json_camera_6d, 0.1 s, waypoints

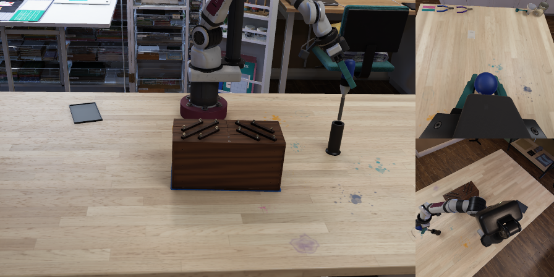R 428 -172 1532, 53 75 39, -1 47 -88, 35. Camera 808, 4 -88 -48
{"arm": {"position": [0.428, -0.172, 1.532], "rotation": [0.847, -0.463, -0.261, -0.012, 0.473, -0.881], "gripper": 0.035}}

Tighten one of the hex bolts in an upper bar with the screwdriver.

{"arm": {"position": [0.429, -0.190, 1.523], "rotation": [0.848, -0.463, -0.258, -0.012, 0.470, -0.882], "gripper": 0.025}}
